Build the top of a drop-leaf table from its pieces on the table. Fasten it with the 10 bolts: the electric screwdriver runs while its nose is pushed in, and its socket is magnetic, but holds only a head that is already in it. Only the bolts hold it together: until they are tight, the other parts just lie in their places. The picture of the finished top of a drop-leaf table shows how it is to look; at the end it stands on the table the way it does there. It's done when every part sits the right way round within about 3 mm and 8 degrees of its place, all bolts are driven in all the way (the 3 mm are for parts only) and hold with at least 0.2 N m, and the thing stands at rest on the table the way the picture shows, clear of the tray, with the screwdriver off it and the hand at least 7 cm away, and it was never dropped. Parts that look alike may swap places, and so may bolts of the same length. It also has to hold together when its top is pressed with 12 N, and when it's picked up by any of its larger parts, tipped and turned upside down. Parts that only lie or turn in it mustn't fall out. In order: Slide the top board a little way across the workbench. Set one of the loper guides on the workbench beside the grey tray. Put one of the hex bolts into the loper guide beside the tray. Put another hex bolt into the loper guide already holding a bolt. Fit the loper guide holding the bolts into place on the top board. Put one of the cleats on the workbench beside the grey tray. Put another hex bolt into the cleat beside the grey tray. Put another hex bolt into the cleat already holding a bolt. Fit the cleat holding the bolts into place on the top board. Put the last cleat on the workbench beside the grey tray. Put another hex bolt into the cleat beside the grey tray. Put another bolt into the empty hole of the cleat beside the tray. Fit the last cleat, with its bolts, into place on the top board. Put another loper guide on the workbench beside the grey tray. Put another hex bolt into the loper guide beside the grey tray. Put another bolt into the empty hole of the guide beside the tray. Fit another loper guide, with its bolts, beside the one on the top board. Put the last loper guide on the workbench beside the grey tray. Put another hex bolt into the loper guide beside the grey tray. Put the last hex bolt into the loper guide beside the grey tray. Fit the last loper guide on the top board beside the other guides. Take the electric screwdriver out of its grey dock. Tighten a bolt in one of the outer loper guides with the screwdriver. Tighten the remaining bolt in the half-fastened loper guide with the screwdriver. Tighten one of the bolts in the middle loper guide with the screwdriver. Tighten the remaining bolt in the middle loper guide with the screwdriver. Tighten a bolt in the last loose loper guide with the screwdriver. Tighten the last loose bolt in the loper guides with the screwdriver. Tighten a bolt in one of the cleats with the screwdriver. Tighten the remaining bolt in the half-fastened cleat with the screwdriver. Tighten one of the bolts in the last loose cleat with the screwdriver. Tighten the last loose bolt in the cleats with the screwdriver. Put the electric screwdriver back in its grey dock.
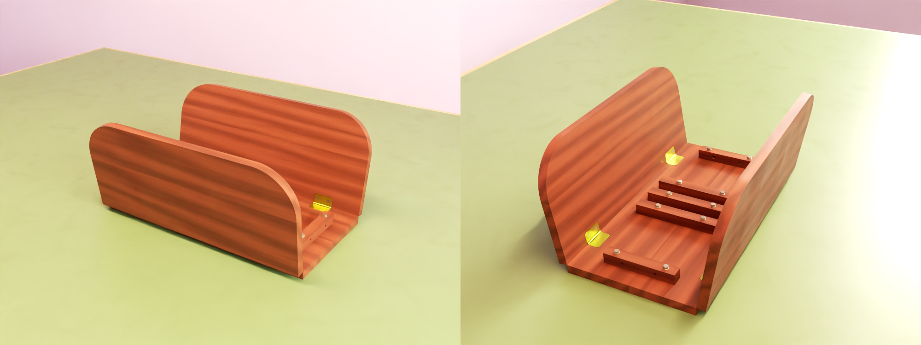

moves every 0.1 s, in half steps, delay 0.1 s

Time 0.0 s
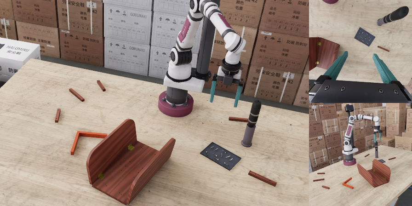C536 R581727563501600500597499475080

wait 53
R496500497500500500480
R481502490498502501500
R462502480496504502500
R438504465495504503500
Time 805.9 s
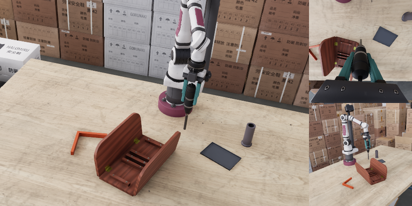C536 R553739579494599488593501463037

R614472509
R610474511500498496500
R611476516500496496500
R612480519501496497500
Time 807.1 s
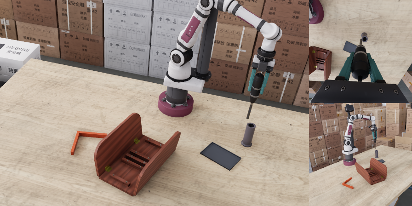C536 R619730589494599489595502468037

R513558495
R501566502
R498568501
R500566500
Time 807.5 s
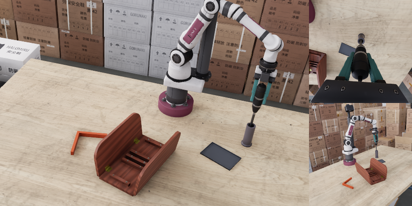C536 R622741588495599489595501468037

R500562500500500500500
R500552500
R500544500
R500528500
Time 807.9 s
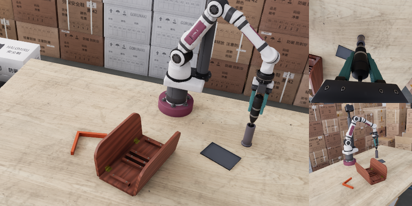C536 R622755588495599488595501468037

R500514500
R501508502
R501508502
R500506500
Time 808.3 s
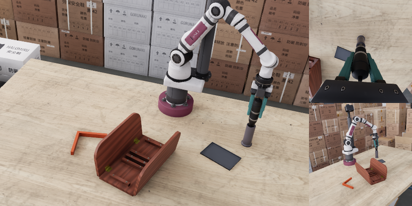C536 R622759588495599488595501468037

hold
R500500500
hold
hold
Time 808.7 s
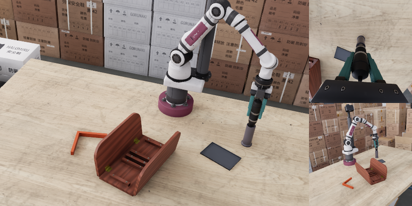C536 R622760588495599488595501468037

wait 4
R500498500
R500502500
R500506500
R500504500
R500502500
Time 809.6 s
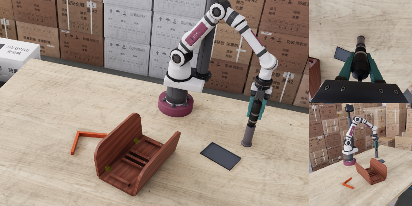C536 R622761588495599488595501468037

hold
R500502500500500500523
hold
hold
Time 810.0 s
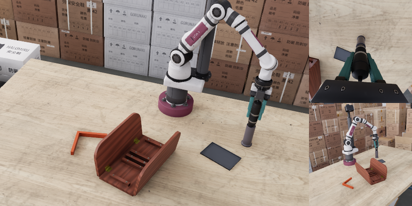C536 R622761588495599488595501468041

hold
hold
hold
R500496500
R500476500
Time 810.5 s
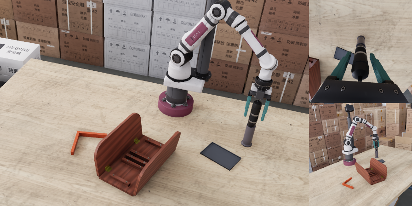C536 R622761588495599488595501468060

R500454500
R500440500
R500438500
R499436498
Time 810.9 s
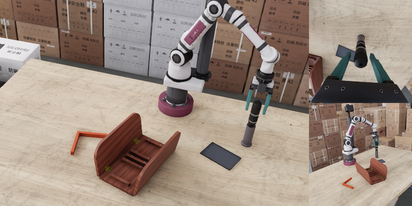C536 R622751588496599488595500468060

R499436498
R500438500
R501444502
R500452500
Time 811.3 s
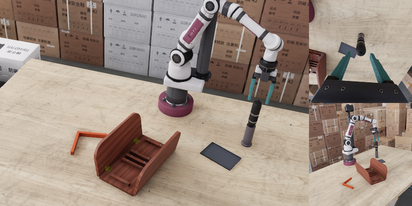C536 R622738588496599488595500468060

R500460500
R500470500
R500482500
R500492500
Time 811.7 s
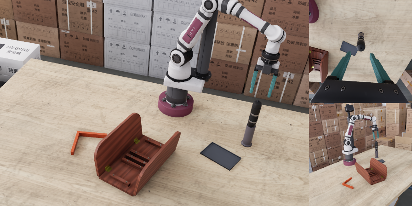C536 R622731588496599488595500468060

hold
hold
hold
hold
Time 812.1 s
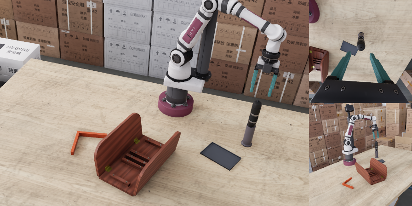C536 R622730588495599488595501468060

hold
hold
hold
hold
